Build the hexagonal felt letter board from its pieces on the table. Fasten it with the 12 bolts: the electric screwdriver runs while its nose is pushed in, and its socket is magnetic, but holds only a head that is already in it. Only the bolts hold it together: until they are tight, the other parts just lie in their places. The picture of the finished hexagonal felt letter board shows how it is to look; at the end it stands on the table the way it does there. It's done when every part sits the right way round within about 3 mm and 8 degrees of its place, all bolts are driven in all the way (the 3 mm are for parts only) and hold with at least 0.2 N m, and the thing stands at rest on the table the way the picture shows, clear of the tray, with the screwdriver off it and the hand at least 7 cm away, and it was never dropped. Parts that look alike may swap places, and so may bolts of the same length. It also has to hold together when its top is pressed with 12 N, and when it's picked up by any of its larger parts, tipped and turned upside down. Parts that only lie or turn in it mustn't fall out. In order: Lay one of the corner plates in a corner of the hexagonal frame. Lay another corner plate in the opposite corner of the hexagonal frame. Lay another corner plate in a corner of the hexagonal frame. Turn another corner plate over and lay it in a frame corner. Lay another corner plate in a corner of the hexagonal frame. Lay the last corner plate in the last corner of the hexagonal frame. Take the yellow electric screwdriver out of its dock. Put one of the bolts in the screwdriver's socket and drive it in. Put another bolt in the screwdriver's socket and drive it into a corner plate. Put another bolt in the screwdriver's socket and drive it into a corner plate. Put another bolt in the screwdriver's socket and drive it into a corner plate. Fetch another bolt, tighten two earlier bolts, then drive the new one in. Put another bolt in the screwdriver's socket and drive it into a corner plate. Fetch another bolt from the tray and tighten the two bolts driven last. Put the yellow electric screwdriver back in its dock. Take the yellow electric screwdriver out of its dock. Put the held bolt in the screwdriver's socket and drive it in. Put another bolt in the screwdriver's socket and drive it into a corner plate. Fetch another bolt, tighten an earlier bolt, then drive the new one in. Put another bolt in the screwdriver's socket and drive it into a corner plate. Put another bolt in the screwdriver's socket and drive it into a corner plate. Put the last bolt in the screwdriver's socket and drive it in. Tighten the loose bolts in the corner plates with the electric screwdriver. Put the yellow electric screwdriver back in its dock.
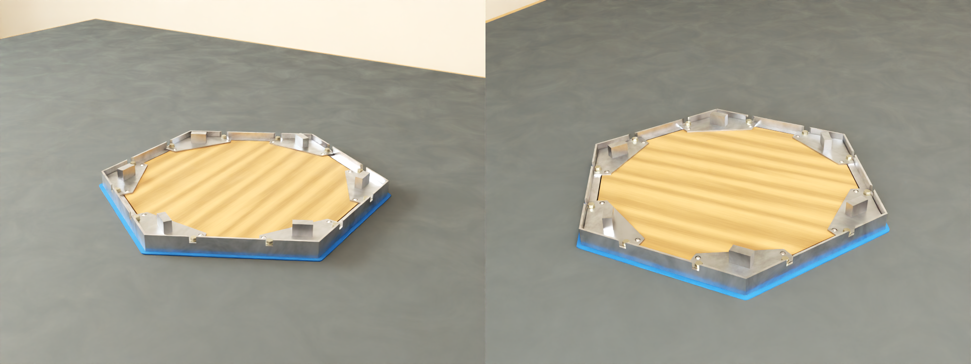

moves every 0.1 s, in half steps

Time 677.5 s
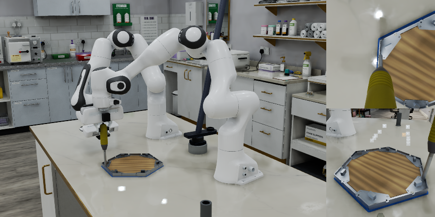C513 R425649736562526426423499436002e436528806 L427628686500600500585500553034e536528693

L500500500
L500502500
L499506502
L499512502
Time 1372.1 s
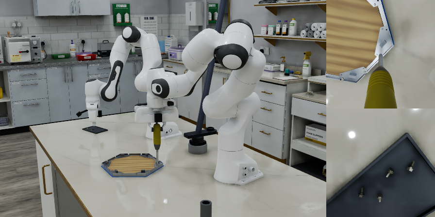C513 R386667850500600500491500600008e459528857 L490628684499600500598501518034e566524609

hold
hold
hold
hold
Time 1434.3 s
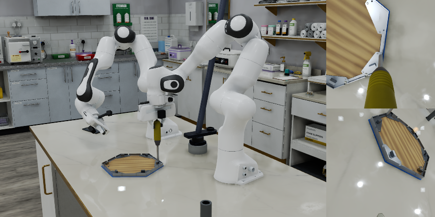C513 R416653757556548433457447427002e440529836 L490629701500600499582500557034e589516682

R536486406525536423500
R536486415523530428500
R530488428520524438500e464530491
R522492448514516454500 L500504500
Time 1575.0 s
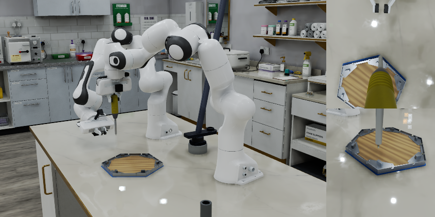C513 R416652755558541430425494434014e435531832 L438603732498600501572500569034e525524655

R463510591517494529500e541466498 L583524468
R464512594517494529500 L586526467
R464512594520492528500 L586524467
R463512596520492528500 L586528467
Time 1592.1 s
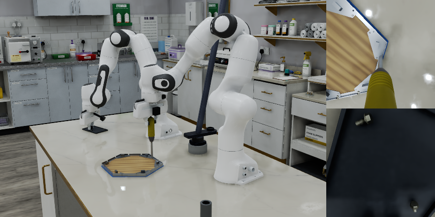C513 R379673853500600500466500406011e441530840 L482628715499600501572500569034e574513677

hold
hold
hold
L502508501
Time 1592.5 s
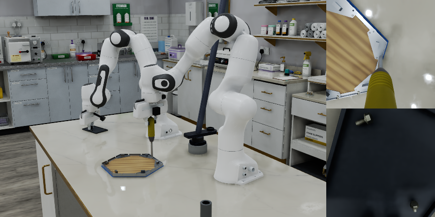C513 R379673853500600500466500406011e441530840 L482629715499600501572500569034e574513677

R500496500
R497490501
R492482503
R487478503500500500503
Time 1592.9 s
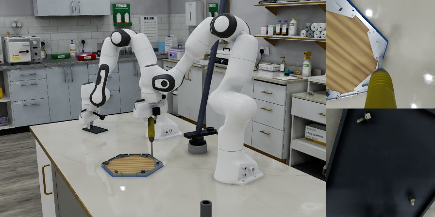C513 R379671853500600500466500406011e442528840 L482629715499600501572500569034e573513677

R484476505
R483478507
R486484506500500500496
R488490505
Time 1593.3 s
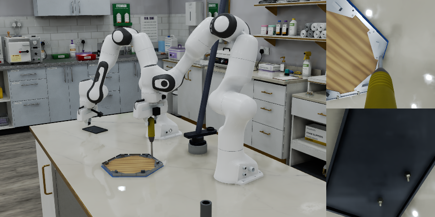C513 R375667854500600500466500406011e444527839 L482629715499600501572500569034e573513677

L501508498
hold
hold
L502504501
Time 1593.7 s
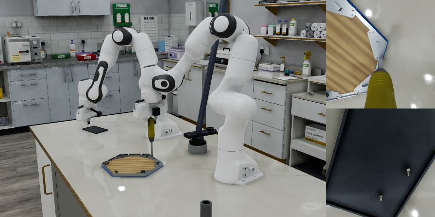C513 R375666855500600500466500406010e444527839 L482629715499600501572500569034e573513677

L502500501
L502498501
L503498499
hold
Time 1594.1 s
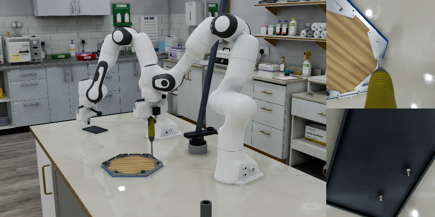C513 R375666855500600500466500406010e444527839 L482628715499600501572500569034e574513677

L500500500
hold
hold
hold
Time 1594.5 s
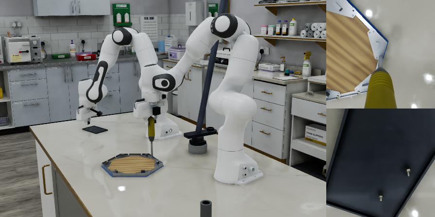C513 R375666855500600500466500406010e444527839 L482628715499600501572500569034e574513677

hold
hold
hold
hold
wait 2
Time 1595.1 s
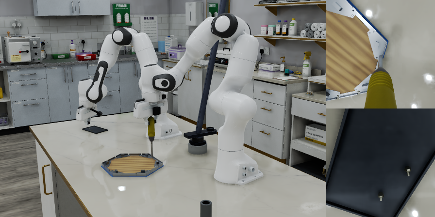C513 R375666855500600500466500406010e444527839 L482628715499600501572500569034e574513677

hold
hold
hold
hold
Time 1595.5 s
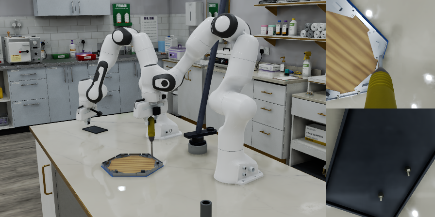C513 R375666855500600500466500406010e444527839 L482628715499600501572500569034e574513677

hold
hold
hold
hold
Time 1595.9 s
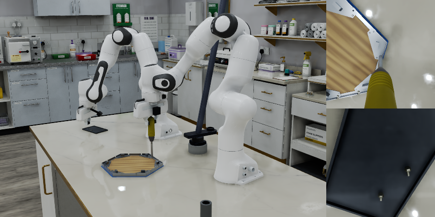C513 R375666855500600500466500406010e444527839 L482628715499600501572500569034e574513677

hold
hold
L500504500e498502504
L500512500
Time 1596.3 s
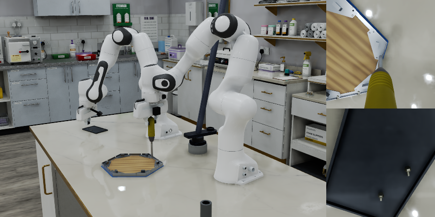C513 R375666855500600500466500406010e444527839 L482629715499600501572500569034e574513677

L500508500
L500498500
L500494500
hold
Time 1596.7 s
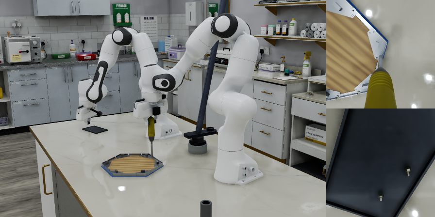C513 R375666855500600500466500406010e444527839 L482628715499600501572500569034e574513678

hold
hold
hold
hold
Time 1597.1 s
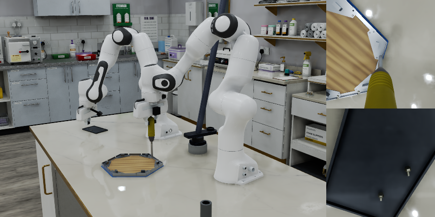C513 R375666855500600500466500406010e444527839 L482628715499600501572500569034e574513677

hold
hold
hold
hold
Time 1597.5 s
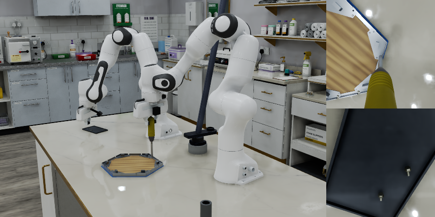C513 R375666855500600500466500406010e444527839 L482628715499600501572500569034e574513677

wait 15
L500502500
L500508500
L501512498
L501504498
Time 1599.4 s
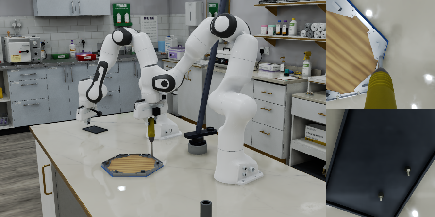C513 R375666855500600500466500406010e444527839 L482629715499600501572500569034e573513677

L500496500
L502496501
hold
hold
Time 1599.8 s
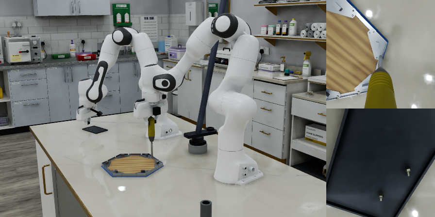C513 R375666855500600500466500406010e444527839 L482628715499600501572500569034e575513678

hold
hold
hold
hold
L500500500
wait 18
L500502500
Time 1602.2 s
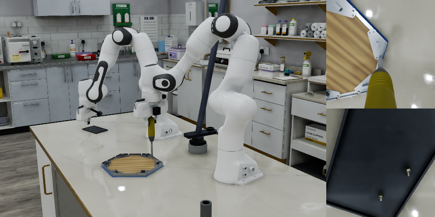C513 R375666855500600500466500406010e444527839 L482628715499600501572500569034e575513678

L500510500
L500512500
L500500500
L500494500
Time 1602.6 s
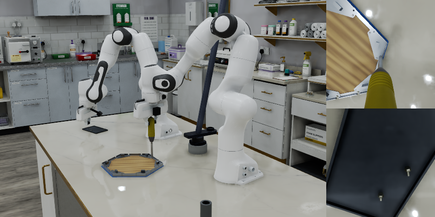C513 R375666855500600500466500406010e444527839 L482628715499600501572500570034e574513677

L500496500
hold
hold
hold
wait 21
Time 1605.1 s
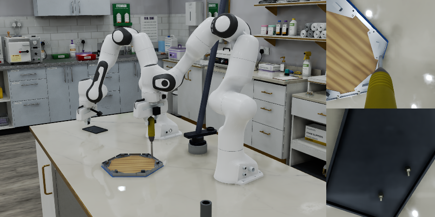C513 R375666855500600500466500406010e444527839 L482628715499600501572500569034e574513677

L500506500
L502512501
L503506499
L501496498
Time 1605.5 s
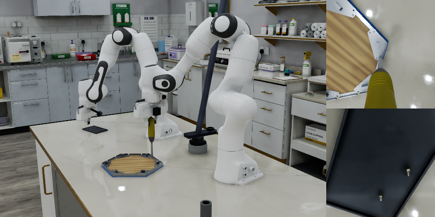C513 R375666855500600500466500406010e444527839 L482629715499600501571500570034e574513677

L500496500
L500500500
hold
hold
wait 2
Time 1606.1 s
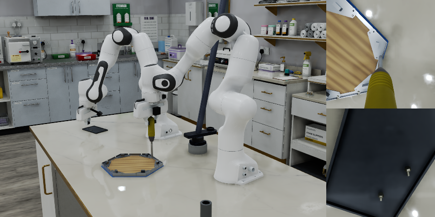C513 R375666855500600500466500406010e444527839 L482628715499600501572500569034e574513677

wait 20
L500502500
L500506500
L500510500
L500510500
L501502498
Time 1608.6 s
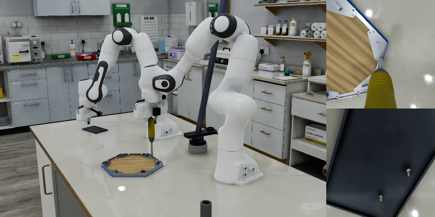C513 R375666855500600500466500406010e444527839 L482629715499600501571500570034e573513677

L503496499
L502496501
L500500500
hold
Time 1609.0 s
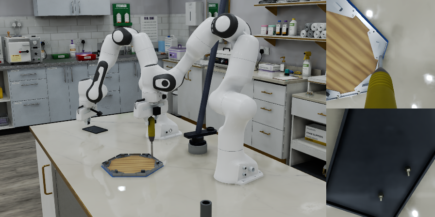C513 R375666855500600500466500406010e444527839 L482628715499600501572500569034e574513677

hold
hold
L500500500
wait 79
R500504500 L500498500
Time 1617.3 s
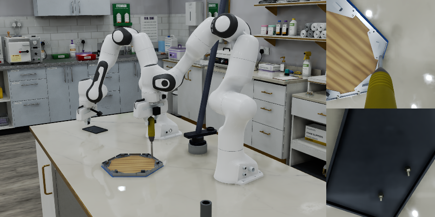C513 R375666855500600500466500406010e444527839 L482628715499600501572500569034e574513677

R500508500 L500494500
R501516498 L500484500
R501522498 L499476502
R502524501 L498472504
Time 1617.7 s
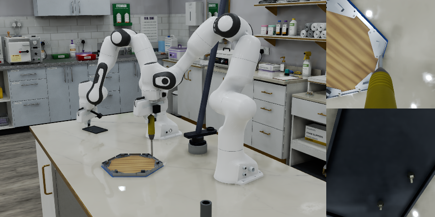C513 R375670855500600500466500406010e442529840 L482626715499600501572500569034e577513678

R499520502500498500500 L498472504e524506510
R500514500 L499476502
R500510500 L498484499
R500506500
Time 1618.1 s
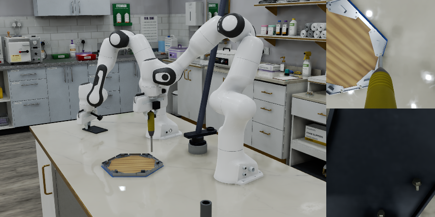C513 R375673855500600500467500406010e440531841 L482621716499600501572500569034e581514679

R500506500
hold
R500502500
hold
hold
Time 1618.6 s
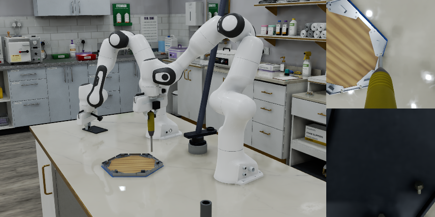C513 R375674855500600500467500406010e439531841 L482621716499600501572500569034e581514679

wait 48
R500500500500500500491
hold
hold
hold
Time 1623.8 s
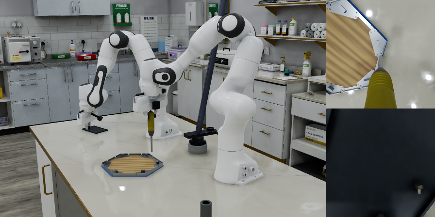C513 R375674855500600500467500406002e439531841 L482621716499600501572500569034e581514679

hold
hold
hold
R500496500
R498492499
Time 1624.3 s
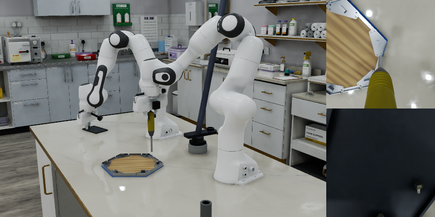C513 R375673855500600500467500406002e439531841 L482621716499600501572500569034e581514679

R498488499
R500488500
R502488501
R502490501
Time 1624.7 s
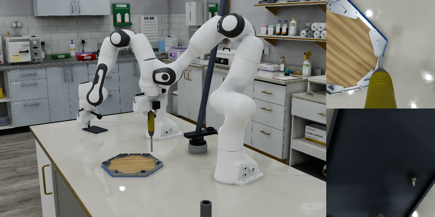C513 R375671855500600500467500406002e441530840 L482621716499600501572500569034e581514679

hold
hold
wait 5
R498498499
R498494499
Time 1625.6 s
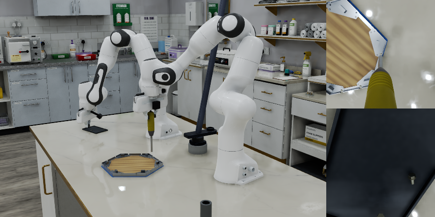C513 R375670855500600500467500406002e442529840 L482621716499600501572500569034e581514679

R501488498498500499500
R507484486496502496500
R513480469492506494500
R522478446486508488500
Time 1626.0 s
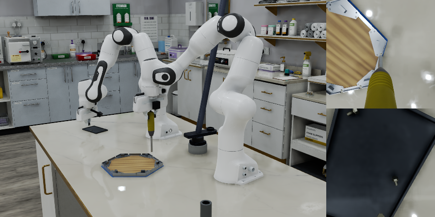C513 R377667850503600496464497407002e444527839 L482621716499600501572500569034e581514679

R531480430482510482500
R535482412479510478500e520484488
R539486405478510478500
R541486404476512477500
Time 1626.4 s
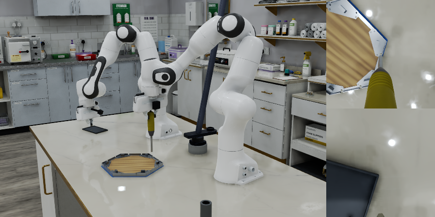C513 R385663831517596480455489411002e449523836 L482621716499600501572500569034e581514679

R542486403476512477500
R540486402479510476500
R541486400479510476500
R541486400479512476500
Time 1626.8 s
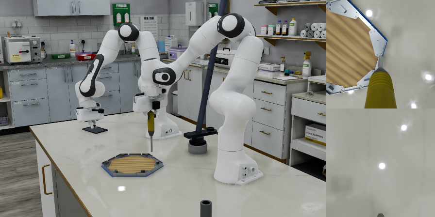C513 R394660810530588463445485418002e450521832 L482621716499600501572500569034e581514679

R541486400478512473500e495502497
R541486400478510473500
R541486400479508474500
R541486400479508474500
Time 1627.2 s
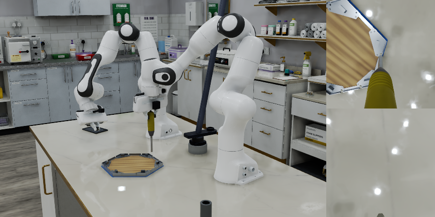C513 R403657788543575449436485424002e449521830 L482621716499600501572500569034e581514679

R543486401480508472500e481514506
R542484403480510472500
R542484403480508472500
R542486403480508472500
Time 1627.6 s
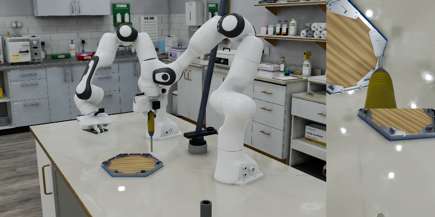C513 R412654767553557437429489430002e444524830 L482621716499600501572500569034e581514679

R542488403481506470500
R542486403481506470500e455538513
R540486403481506470500
R534486414484506474500
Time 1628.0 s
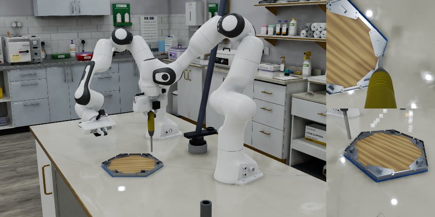C513 R421651746560536429424496435002e435531832 L482621716499600501572500569034e581514679

R530488428486504479500
R522492448491504487500
R513496469494502490500
hold
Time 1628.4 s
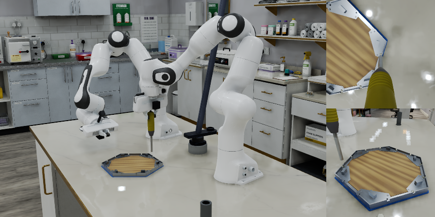C513 R425649737562526426423500436002e429537832 L482621716499600501572500569034e581514679

hold
R500500500
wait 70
L497496501
L491492504500502500500
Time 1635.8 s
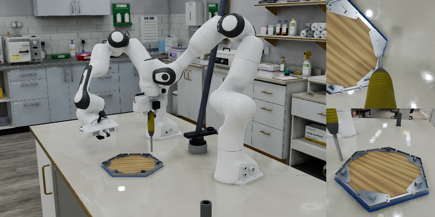C513 R425649737562525426423500436002e429537832 L482621716499600501572500569034e581514679

L478488509500506500500
L462482514500512500500
L447476520500516500500
L433468527502520501500
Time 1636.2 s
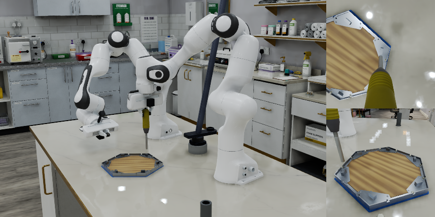C513 R425649737562526426423500436002e429537832 L474617719499600500578501563034e572513677

L424464531502522501500
L419462533503524499500
L416460534503524499500
L415462531502524501500
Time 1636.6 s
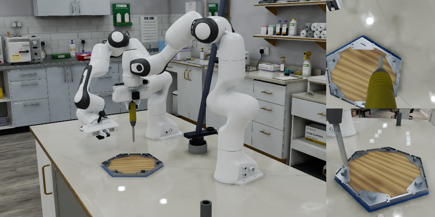C513 R425649737562526426423500436002e429537832 L457609726499600501588500548034e548513662

L417464532502524501500
L417464532502524501500
L418464530502522501500
L424468531500522500500
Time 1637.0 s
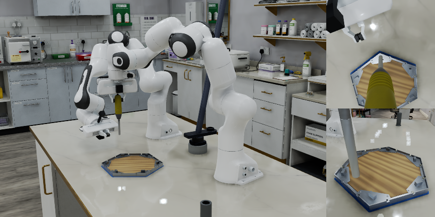C513 R425649736562526426423500436002e429537832 L438602732499600502595500532034e527523654

L432474528499520502500
L447482525501516503500
L464490518502512501500
L481498511
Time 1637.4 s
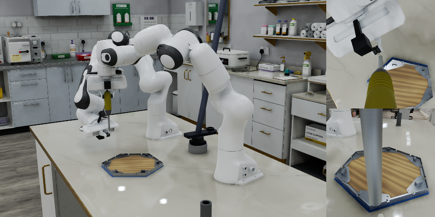C513 R425649737562526426423500436002e429537832 L426598737500600502598500520034e515531657

L493500505501502503500
L499500502
hold
hold
hold
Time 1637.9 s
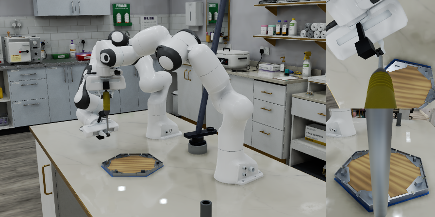C513 R425649737562525426423500436002e429537832 L425599737499600502598501519034e515532657

hold
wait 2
L500498500498502499500
hold
L499498502500500500500
